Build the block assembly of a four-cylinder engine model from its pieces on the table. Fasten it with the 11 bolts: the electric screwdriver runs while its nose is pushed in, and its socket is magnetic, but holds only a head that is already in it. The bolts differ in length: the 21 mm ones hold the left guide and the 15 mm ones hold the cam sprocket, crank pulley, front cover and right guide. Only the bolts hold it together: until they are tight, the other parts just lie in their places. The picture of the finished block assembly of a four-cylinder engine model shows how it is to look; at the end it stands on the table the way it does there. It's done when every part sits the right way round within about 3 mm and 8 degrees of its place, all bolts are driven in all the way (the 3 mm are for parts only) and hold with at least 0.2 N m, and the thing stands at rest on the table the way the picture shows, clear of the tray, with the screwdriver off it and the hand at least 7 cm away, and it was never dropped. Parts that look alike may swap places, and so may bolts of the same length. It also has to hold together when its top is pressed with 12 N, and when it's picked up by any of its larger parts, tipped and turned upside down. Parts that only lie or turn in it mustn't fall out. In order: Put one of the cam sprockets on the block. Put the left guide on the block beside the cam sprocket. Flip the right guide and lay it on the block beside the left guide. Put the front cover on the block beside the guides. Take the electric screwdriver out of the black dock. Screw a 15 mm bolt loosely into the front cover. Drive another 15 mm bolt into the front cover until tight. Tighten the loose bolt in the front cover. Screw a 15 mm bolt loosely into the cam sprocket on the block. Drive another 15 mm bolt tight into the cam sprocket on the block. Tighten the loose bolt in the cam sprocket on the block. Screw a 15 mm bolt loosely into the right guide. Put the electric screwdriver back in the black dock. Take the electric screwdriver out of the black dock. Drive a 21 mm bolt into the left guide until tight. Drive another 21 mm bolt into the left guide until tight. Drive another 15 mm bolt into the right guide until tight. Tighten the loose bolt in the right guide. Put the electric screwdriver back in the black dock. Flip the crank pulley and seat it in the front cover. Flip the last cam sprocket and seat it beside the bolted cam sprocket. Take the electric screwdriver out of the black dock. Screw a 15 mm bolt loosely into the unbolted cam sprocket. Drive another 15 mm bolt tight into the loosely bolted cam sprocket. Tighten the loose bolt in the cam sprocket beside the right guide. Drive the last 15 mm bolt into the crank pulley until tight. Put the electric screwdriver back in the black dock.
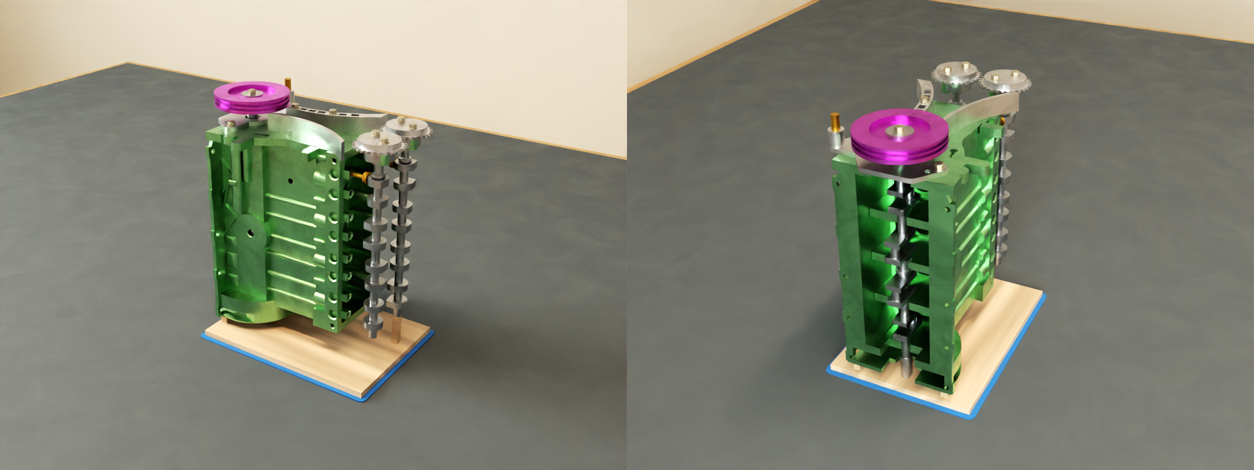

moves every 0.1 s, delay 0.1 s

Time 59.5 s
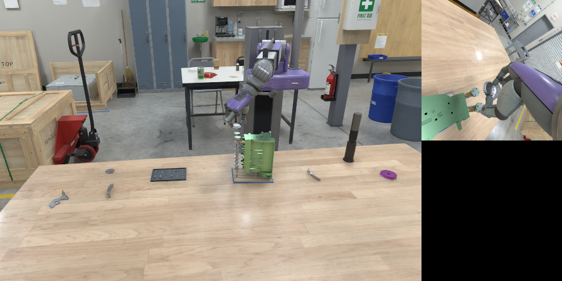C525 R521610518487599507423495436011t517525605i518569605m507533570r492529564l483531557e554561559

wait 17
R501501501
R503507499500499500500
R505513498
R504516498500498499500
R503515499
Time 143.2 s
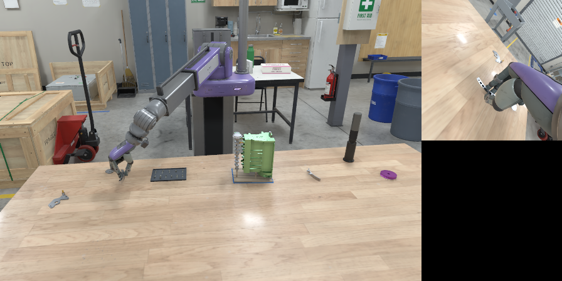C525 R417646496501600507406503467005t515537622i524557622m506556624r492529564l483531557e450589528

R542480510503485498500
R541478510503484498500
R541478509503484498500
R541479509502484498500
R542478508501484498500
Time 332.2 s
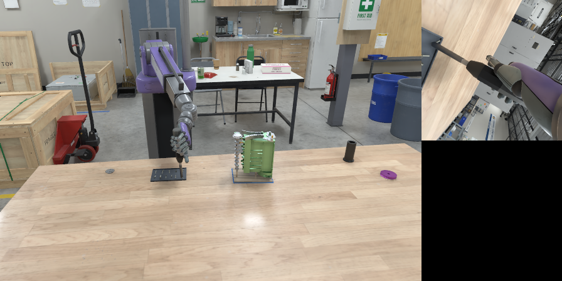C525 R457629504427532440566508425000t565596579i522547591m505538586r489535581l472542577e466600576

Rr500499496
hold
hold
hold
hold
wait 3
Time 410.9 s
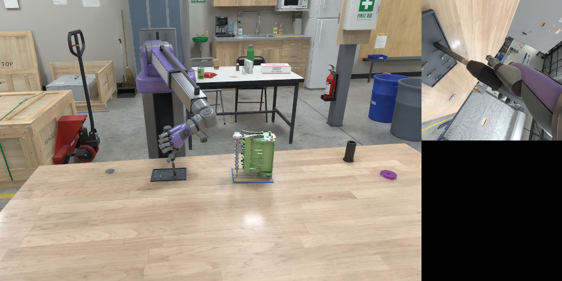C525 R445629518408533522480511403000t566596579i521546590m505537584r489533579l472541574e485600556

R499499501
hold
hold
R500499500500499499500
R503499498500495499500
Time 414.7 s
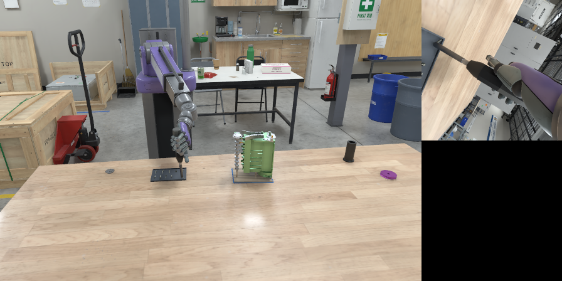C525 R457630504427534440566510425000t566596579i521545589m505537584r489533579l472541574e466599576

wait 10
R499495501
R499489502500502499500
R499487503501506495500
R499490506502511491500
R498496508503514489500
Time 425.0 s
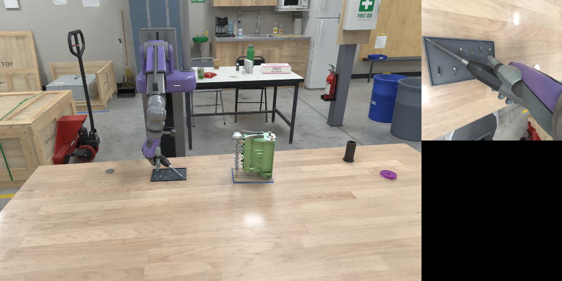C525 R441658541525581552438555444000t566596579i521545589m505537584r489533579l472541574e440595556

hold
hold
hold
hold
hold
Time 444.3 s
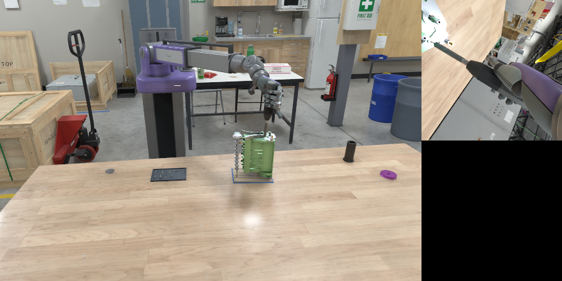C525 R547584495461539417592515465000t566596579i521545589m505536583r489532578l473540574e524558565

R498496508496500499500
R498496507496500499500
R498497507495500499500
R498497508495500499500
R497497508496500499500
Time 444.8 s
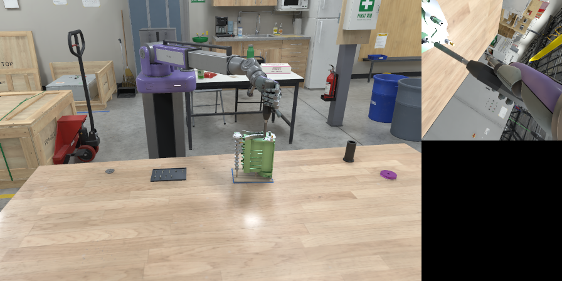C525 R546583498462533413592511464000t566596579i521544589m505536583r489532578l473540574e522561570

R497497507497500499500
R498499504498500499500
hold
R499500501
hold
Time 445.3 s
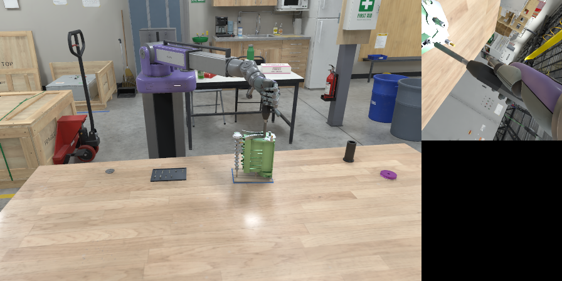C525 R546583500462529412593508463000t566596579i521544589m505536583r489532578l473540574e522562572

R500500502
R499498501
hold
hold
hold
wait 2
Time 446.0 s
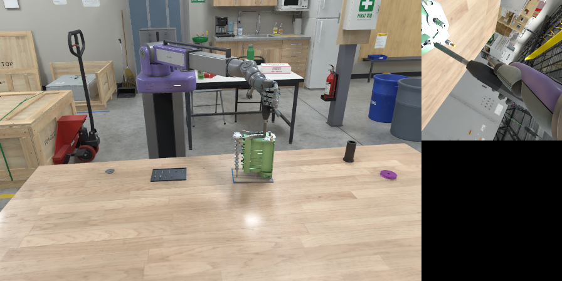C525 R546583500462529412593509463000t566596579i521544589m505536583r489532577l473540574e522562572

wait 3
R500498501
R500499501
R500500501500499500500
R500501501
hold
R499501501
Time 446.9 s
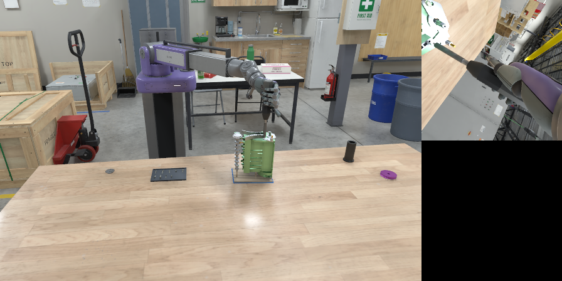C525 R546584500463529412593509464000t566596579i521544589m505536583r489532577l473540574e522563572

hold
R499501501
hold
hold
hold
R499501501
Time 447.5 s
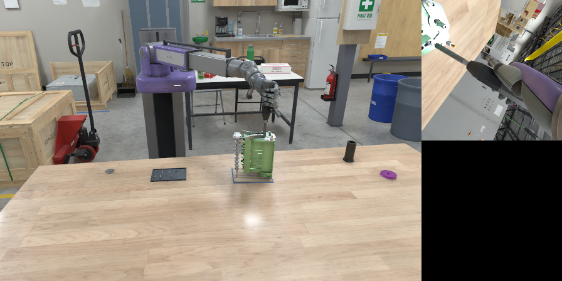C525 R546584500463529412593509464000t566596579i521544589m505536583r489532577l473540573e522563572

hold
hold
Rl500499498
hold
hold
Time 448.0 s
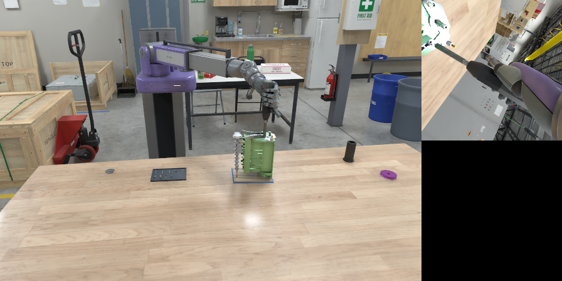C525 R546584500463529412593509464000t566596579i521544589m505536583r489532577l473540573e522563572

hold
R499501501
hold
hold
R499501501
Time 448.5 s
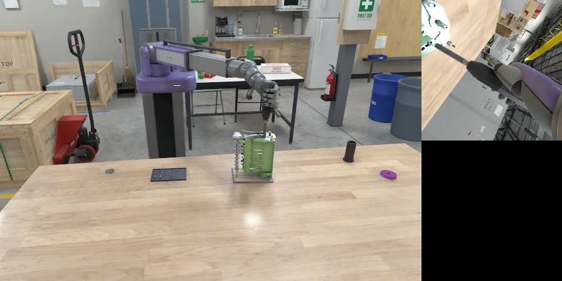C525 R546584500463529412593509464000t566596579i521544589m505536583r489532577l473540573e522563572

hold
hold
hold
hold
hold
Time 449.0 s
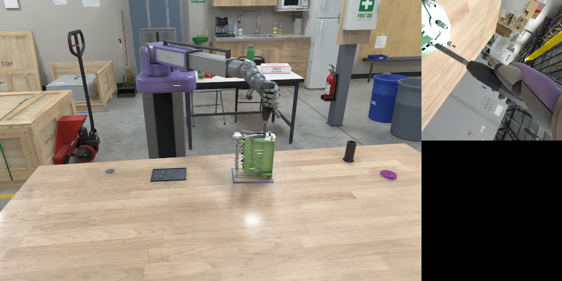C525 R546585500463529412593509464000t566596579i521544589m505536583r489532577l473540573e522563572

hold
hold
hold
hold
hold
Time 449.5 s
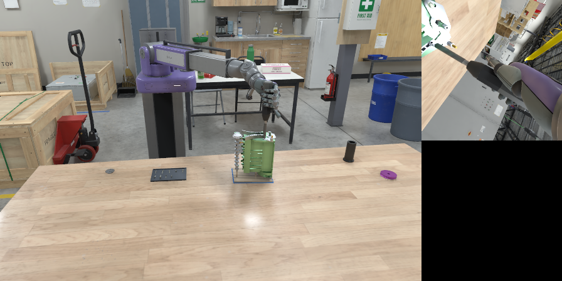C525 R546585500463529412593509464000t566596579i521544589m505536583r489532577l473540573e522563572

hold
hold
hold
hold
R499501501
hold
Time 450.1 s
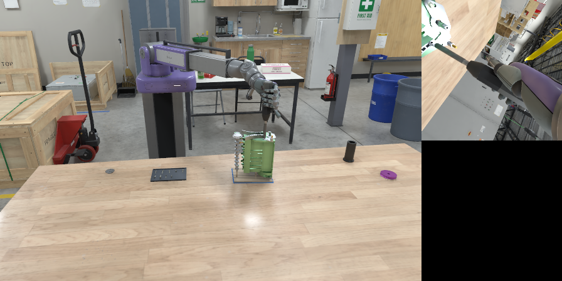C525 R546585500463529412593509464000t566596579i521544589m505536583r489532577l473540573e522564572

hold
R499501500
hold
R499501501
R499501501
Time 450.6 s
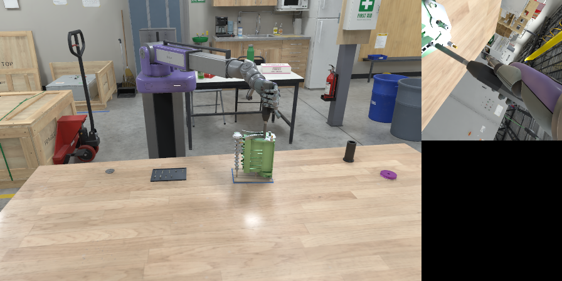C525 R546585500463530412593509464000t566596579i521544589m505536583r489532577l473540573e522564572

R499502501
hold
R499502501
hold
hold
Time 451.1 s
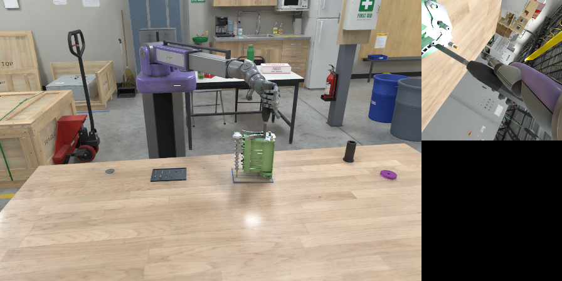C525 R546586500463530412593509464000t565596579i521544589m505536583r489532577l473540573e522564572

hold
hold
hold
hold
hold
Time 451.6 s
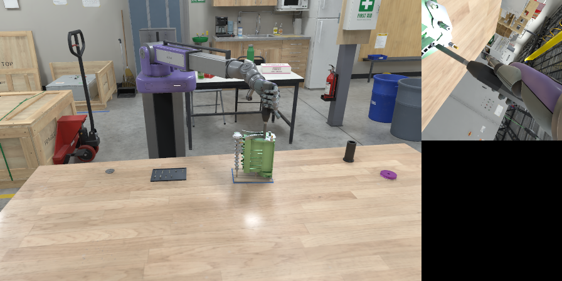C525 R546586500463530412593509464000t565596579i521544589m505536583r489532577l473540573e522564572

hold
R499501501
hold
hold
Rm500498494
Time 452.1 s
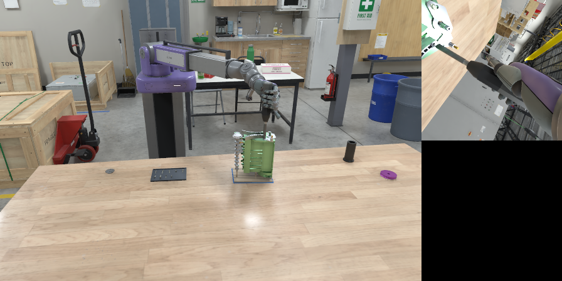C525 R546586500463530412593509464000t566595579i521545589m505536584r489532578l473540573e522564572

R499501500500501500500i500497495
hold
hold
hold
hold
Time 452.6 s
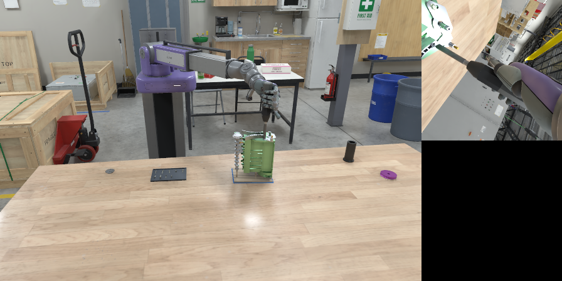C525 R546586500463530412593509464000t565596579i521544589m505535583r489532577l473540573e522564572

hold
hold
hold
hold
hold
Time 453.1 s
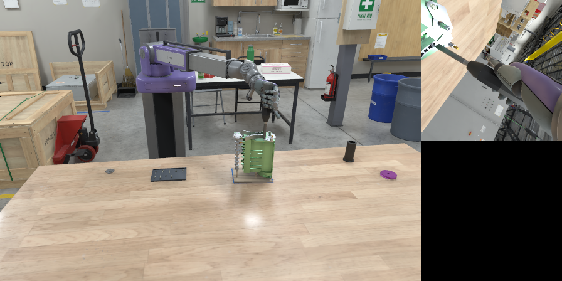C525 R546586500463530412593509464000t565596579i521544589m505535583r489532577l473540573e522564572

hold
hold
hold
hold
hold
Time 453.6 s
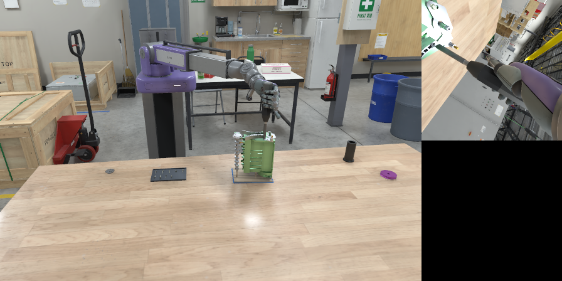C525 R546586500463530412593509464000t565596579i521544589m505535583r489532577l473539573e522564572

R499499501
R499497501
R499496501
R499495501
R499494501
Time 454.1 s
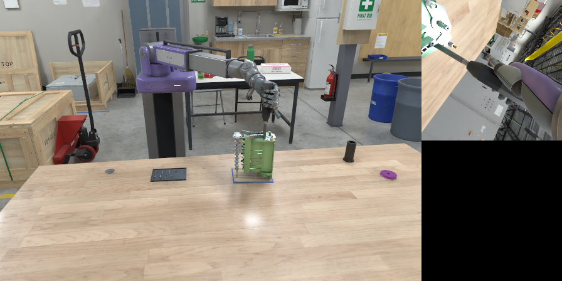C525 R546585500463530412593509464000t565596579i521544589m505535583r489532577l473539573e522563572

R499493501
R499491501
R499491501
R499492501
R499492501
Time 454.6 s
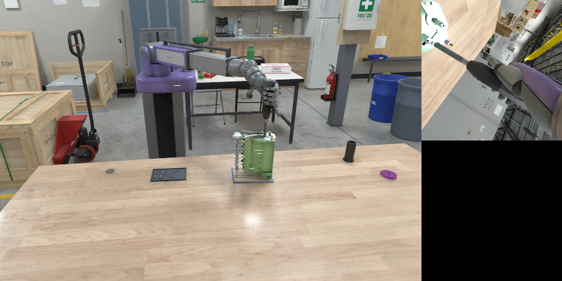C525 R546582500463529412593509464000t566596579i521544589m505535583r489532577l473539573e522561572

R498493501
R498494501
hold
hold
hold
